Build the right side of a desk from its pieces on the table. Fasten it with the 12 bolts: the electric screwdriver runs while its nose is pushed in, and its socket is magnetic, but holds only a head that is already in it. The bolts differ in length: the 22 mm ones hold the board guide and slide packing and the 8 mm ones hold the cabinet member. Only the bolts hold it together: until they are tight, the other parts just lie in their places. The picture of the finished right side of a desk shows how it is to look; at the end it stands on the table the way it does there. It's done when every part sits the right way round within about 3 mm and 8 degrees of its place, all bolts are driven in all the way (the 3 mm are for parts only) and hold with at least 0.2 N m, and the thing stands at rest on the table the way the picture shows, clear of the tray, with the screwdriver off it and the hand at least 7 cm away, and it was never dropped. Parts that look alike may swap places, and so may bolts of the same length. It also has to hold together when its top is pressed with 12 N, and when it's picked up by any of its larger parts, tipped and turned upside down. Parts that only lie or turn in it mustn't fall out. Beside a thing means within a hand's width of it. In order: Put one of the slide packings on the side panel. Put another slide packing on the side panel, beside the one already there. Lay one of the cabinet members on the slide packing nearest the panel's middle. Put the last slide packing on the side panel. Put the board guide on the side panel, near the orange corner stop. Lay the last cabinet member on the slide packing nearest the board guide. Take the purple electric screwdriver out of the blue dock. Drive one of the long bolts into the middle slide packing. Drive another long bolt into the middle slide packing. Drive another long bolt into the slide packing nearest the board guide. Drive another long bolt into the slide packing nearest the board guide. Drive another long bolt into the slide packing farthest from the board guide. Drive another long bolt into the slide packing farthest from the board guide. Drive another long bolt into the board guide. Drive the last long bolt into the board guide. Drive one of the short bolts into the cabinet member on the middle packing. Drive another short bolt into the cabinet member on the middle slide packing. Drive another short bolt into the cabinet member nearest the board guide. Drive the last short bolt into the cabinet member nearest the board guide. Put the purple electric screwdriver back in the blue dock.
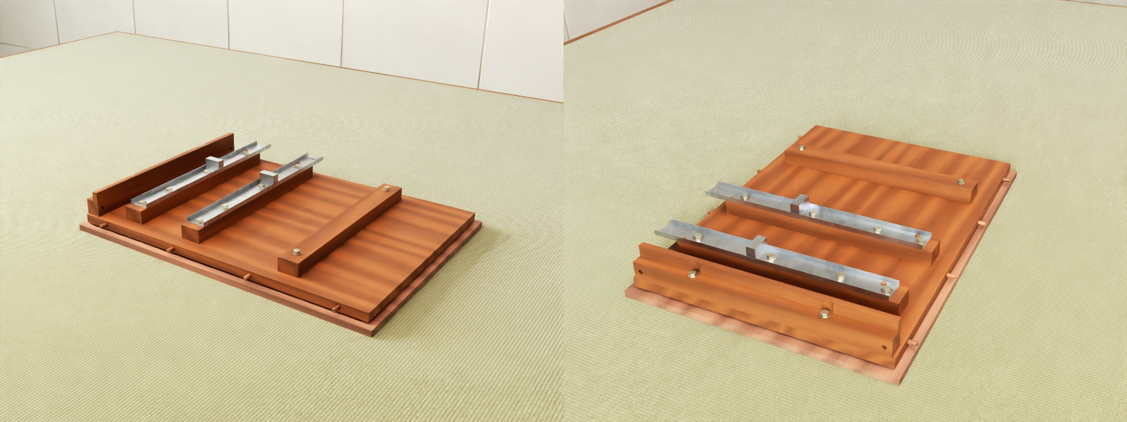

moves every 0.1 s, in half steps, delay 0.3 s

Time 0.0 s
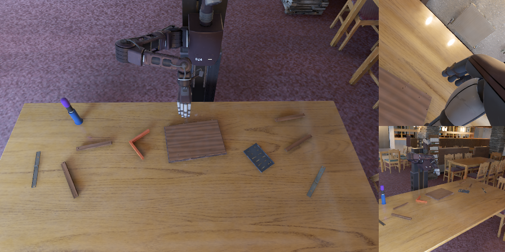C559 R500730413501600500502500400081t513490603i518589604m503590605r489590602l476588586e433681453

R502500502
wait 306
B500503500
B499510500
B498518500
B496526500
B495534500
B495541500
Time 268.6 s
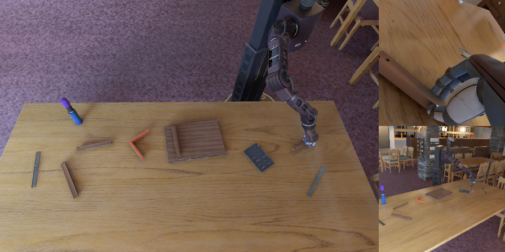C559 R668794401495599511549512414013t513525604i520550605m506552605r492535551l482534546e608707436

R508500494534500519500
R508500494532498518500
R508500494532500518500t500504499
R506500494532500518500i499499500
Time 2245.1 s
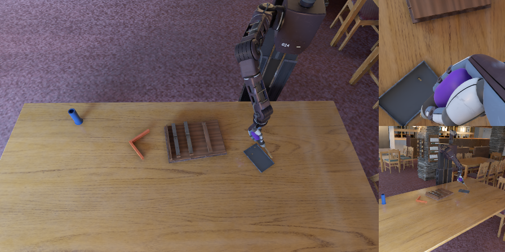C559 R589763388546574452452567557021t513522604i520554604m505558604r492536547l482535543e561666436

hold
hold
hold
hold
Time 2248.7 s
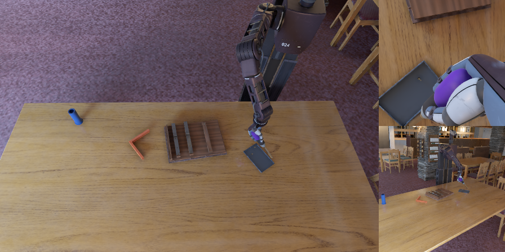C559 R589763388546574452452567557021t513522604i519554604m505558604r492536547l482535543e561666436

hold
hold
hold
hold
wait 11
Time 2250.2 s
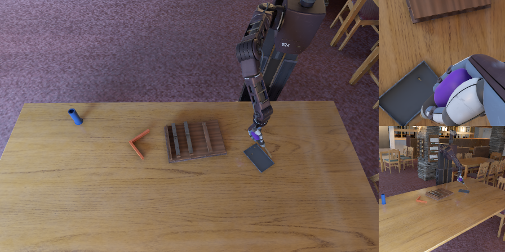C559 R589763388546574452452567557021t513522604i519554604m505558604r492536547l482535543e561666436

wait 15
Rt500513496
hold
hold
hold
hold
hold
hold
hold
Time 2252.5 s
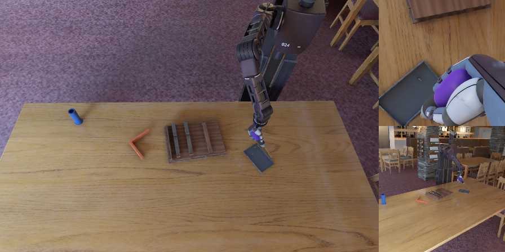C559 R589763388546574452452567557022t513522604i519554604m505558604r492536547l482535543e561666436

hold
hold
hold
hold
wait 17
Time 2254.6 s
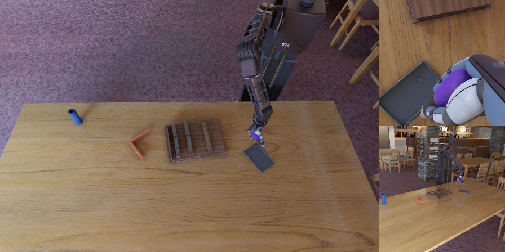C559 R589763388546574452452567557022t513522604i519554604m505558604r492536547l482535543e561666436

hold
hold
hold
hold
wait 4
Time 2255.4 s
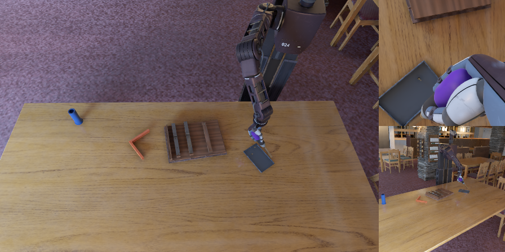C559 R589763388546574452452567557022t513522604i519554604m505558604r492536547l482535543e561666436

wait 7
Rt501513496
hold
Ri499494498
hold
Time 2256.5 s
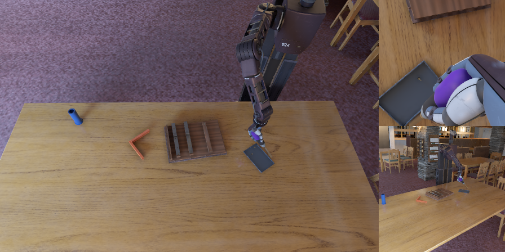C559 R589763388546574452452567557022t513522604i519554604m505558604r492536547l482535543e561666436

hold
Ri499495498
hold
hold
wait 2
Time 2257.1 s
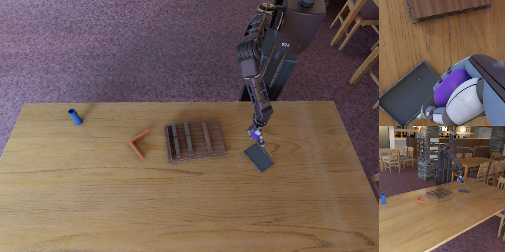C559 R589763388546574452452567557022t513522604i519554604m505558604r492536547l482535543e561666436

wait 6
Rt500513496
hold
hold
Rt500513497
Rm500490496
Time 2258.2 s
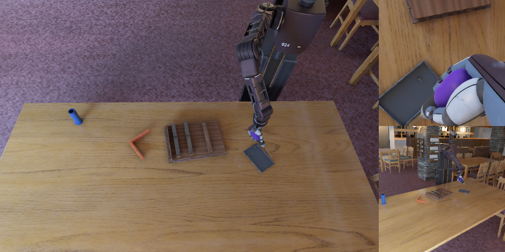C559 R589763388546574452452567557022t513522604i519554604m505558604r492536547l482535543e561666436

hold
hold
hold
hold
hold
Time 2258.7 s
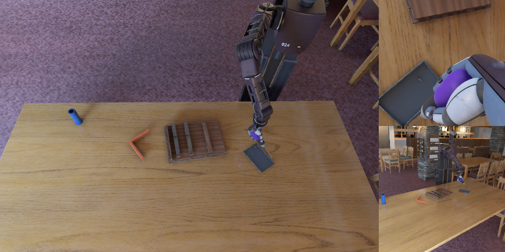C559 R589763388546574452452567557022t513522604i519554604m506558604r492536547l482535543e561666436

hold
hold
hold
hold
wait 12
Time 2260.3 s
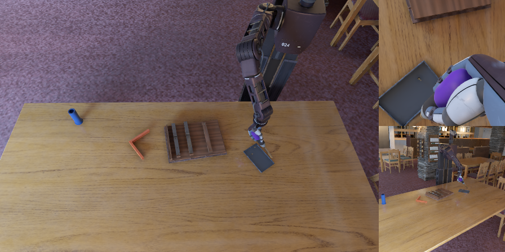C559 R589763388546574452452567557022t513522604i519554604m506558604r492536547l482535543e561666436

Rm499490496
hold
hold
hold
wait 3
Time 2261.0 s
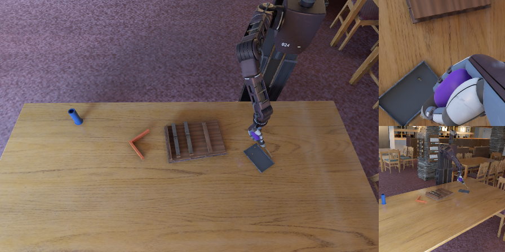C559 R589763388546574452452567557022t513522604i519554604m505558604r492536547l482535543e561666436

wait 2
R504496502
R506498504498496498500
R512496504498492496500
R520496504498486492500
R528494504496480490500
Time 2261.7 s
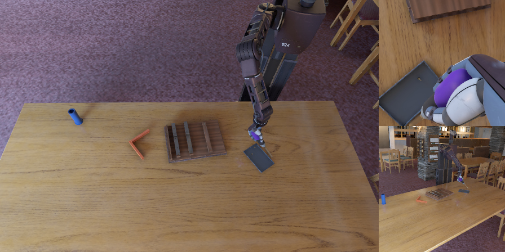C559 R589763388547574452452567556022t513522604i519554604m505558604r492536547l482535543e561665436

R534492503494472486500
R538488503492466484500
R540484501490464484500
R538480501488464484500e472524514
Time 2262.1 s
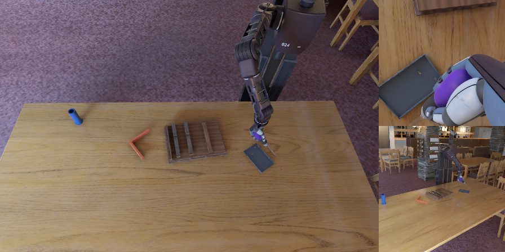C559 R593762388555571455450571550022t513522604i519554604m505558604r492536547l482535543e559667437

R534478501486466484500
R526476500484466484500
R518472496482468486500
R512478494482468486500
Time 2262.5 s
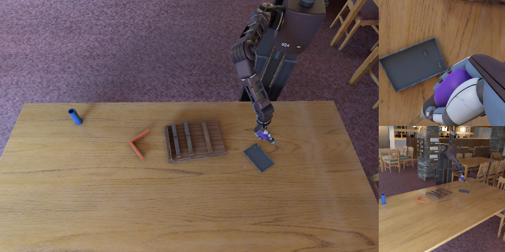C559 R602759389573560468448580530021t513522604i519554604m505558604r492536547l482535543e554671439

R506476492480468488500
R498476494476470490500i500496499
R490476494472470492500
R482480494472472494500
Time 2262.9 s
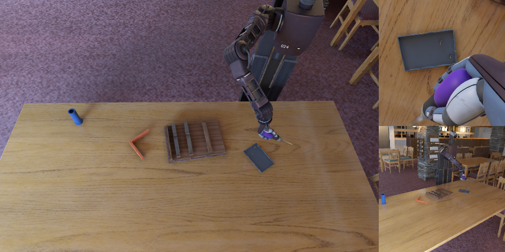C559 R604755388583551477451586512021t513522604i519554604m505558604r492536547l482535543e549675442

R472480488472472498500
R464480491470474500500
R456482493470476502500e468506528
R450484495470478504500
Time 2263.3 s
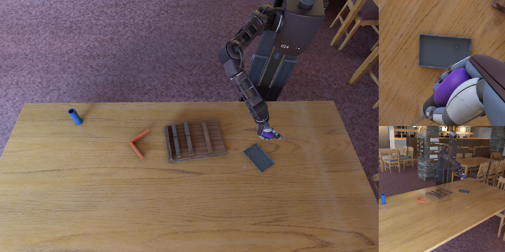C559 R602750386589543486455588486021t513522604i520554604m505558604r492536547l482535543e543677447

R440484495470478508500
R432484495468478512500
R422482501468480516500
R416484503470482518500
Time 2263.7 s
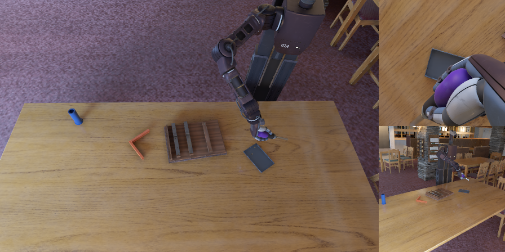C559 R593747384590543492457582462021t513522604i520554604m505558604r492536547l482535543e537679453

R414484507472482522500
R410486509474484524500e469492542
R410486511476484524500
R412486515478486526500
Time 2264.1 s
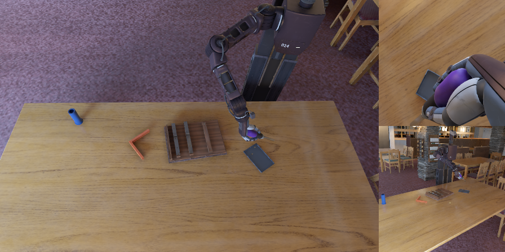C559 R577745384585552494455567440021t513522604i520554604m505558604r492536547l482535543e530679461

R408486521480486528500
R406486525482488530500e477490546
R402488527484488532500
R400492529487488534500t501514496
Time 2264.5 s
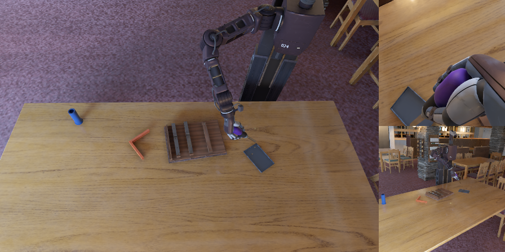C559 R558743386576565493452548426021t513522604i520554604m505558604r492536547l482535543e524678470

R402496533489488534500
R405492535491488534500
R409490537493488534500
R415488537495488534500
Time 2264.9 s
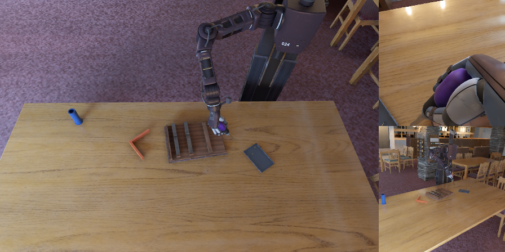C559 R538742391560579492451529418021t513522604i520554604m505558604r492536547l482535543e520677479

R415486539497488534500e489488538
R415484541497490536500
R423490541497490534500
R435500537498492528500
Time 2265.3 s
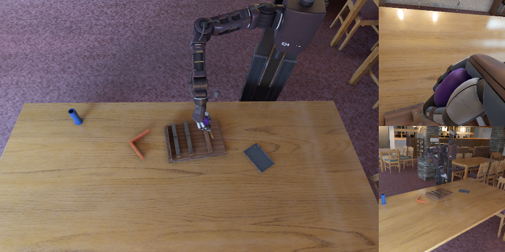C559 R519741398542590492453514413021t513522604i520554604m505558604r492536547l482535543e517675487

R456518525500494520500
R474534514500496512500
R492542506500498506500
R498540504
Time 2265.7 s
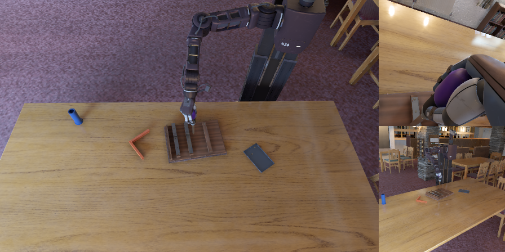C559 R503741405523597492457503410021t513522604i520554604m505558604r492536547l482535543e516675493

R502530502
R502518502
R504506502
R504500502
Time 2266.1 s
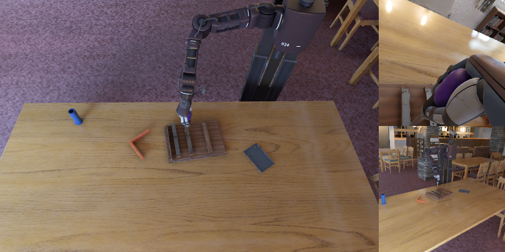C559 R501750406519598493458502409021t513522604i520554604m505558604r492536547l482535543e517678491

hold
hold
hold
hold
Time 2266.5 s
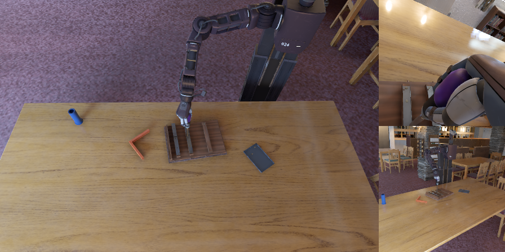C559 R501751406519598493458501409021t513522604i520554604m505558604r492536547l482535543e517679490

hold
hold
hold
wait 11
Ri499496499
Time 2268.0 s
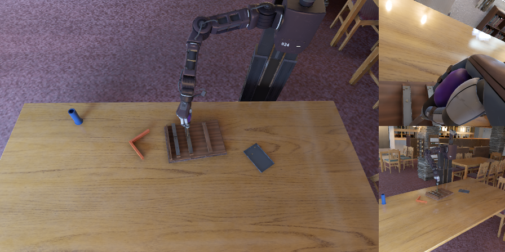C559 R501751406519598493458501409021t513522604i520554604m505558604r492536547l482535543e517679490

hold
hold
hold
hold
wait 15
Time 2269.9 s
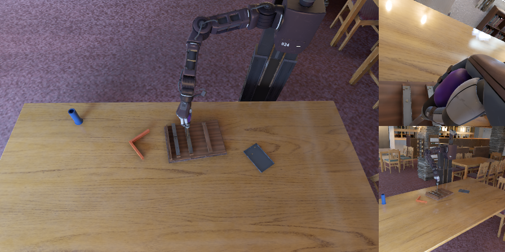C559 R501751406519598493458501409021t513522604i519554604m505558604r492536547l482535543e517679490

hold
hold
hold
hold
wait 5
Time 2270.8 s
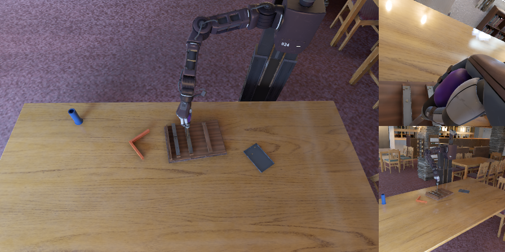C559 R501751406519598493458501409021t513522604i519554604m505558604r492536547l482535543e517679490

hold
hold
hold
hold
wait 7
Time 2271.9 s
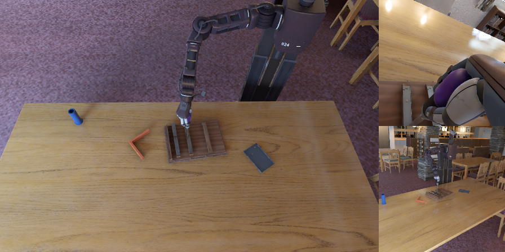C559 R501751406519598493458501409021t513522604i519554604m505558604r492536547l482535543e517679490

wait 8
Rt500514496
hold
hold
hold
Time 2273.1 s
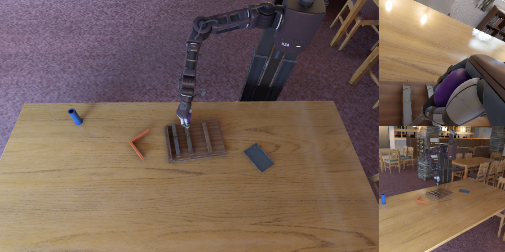C559 R501751406519598493458501409021t513522604i519554604m505558604r492536547l482535543e517679490

hold
hold
hold
hold
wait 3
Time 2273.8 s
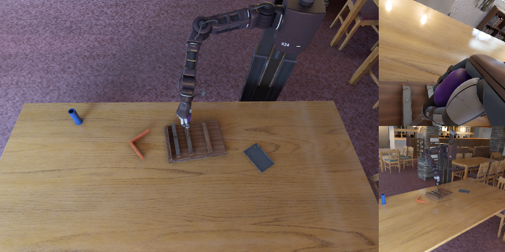C559 R501751406519598493458501409021t513522604i519554604m505558604r492536547l482535543e517679490

hold
hold
hold
hold
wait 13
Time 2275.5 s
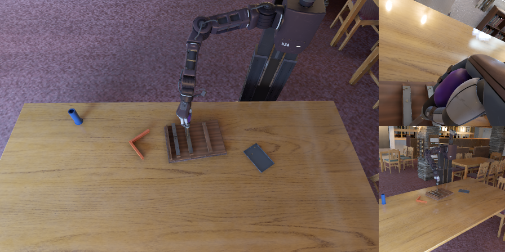C559 R501751406519598493458501409021t513522604i519554604m505558604r492536547l482535543e517679490

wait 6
Rm500491497
hold
hold
hold
hold
R506496500
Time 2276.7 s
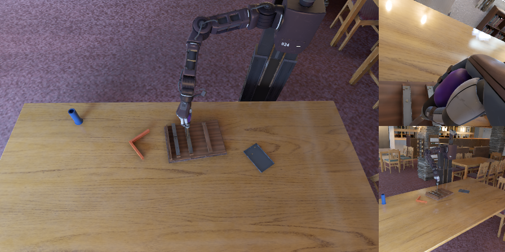C559 R501751406519598493458501409021t513522604i519554604m505558604r492536547l482535543e517679490

R508498500
R510498500
R510498502
R508500502
R504502502
hold
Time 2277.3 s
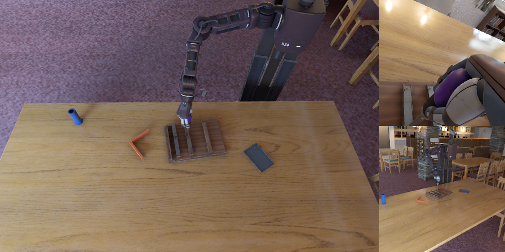C559 R502751406519598493458501409021t513522604i519554604m505558604r492536547l482535543e517679490

R502500500
R502500500
R502502500
R502502502
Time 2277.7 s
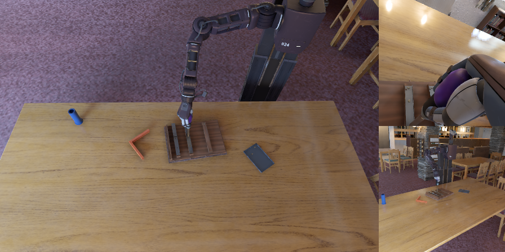C559 R502752406519598493458501409021t513522604i519554604m505558604r492536547l482535543e517679490

R502502502
R504500502
R504500502
R504502502
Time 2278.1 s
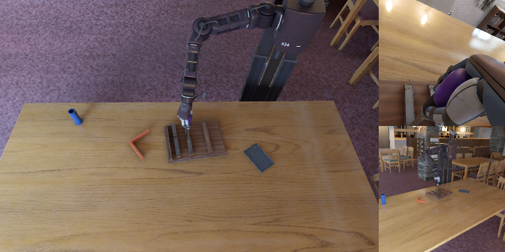C559 R502753406519598493458502409021t513522604i519554604m505558604r492536547l482535543e517679489

R504502502
R504496502
hold
hold
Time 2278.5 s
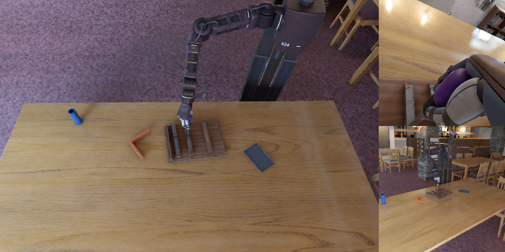C559 R502754406519598492458501409021t513522604i519554604m505558604r492536547l482535543e517680489

hold
hold
hold
hold
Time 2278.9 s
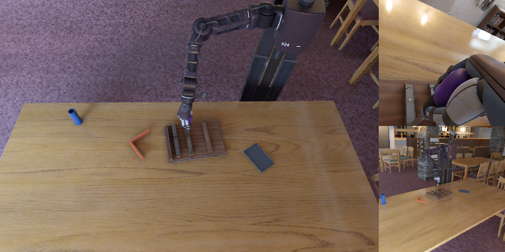C559 R502754406519598493458502409021t513522604i519554604m505558604r492536547l482535543e517680489

hold
hold
Rm500490496
hold
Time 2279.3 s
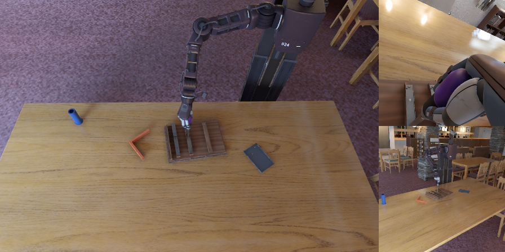C559 R502754406519598493458502409021t513522604i519554604m505558604r492536547l482535543e517680489

hold
hold
hold
hold
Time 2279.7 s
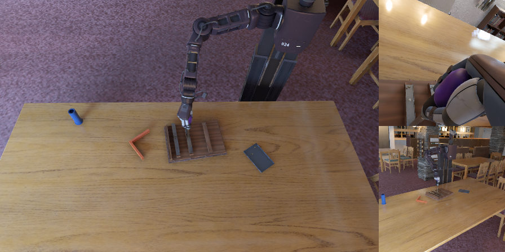C559 R502754406519598493458502409021t513522604i519554604m506558604r492536547l482535543e517680489

hold
hold
hold
hold
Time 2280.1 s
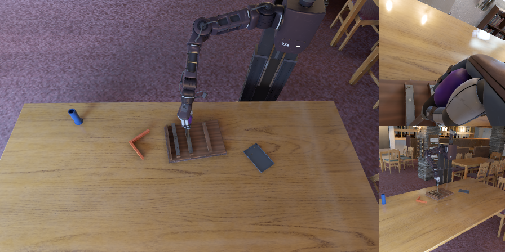C559 R502754406519598493458502409021t513522604i519554604m506558604r492536547l482535543e517680489

hold
hold
hold
hold
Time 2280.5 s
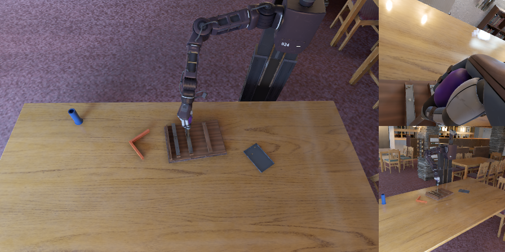C559 R502754406519598493458502409021t513522604i519554604m506558604r492536547l482535543e517680489

hold
hold
hold
hold
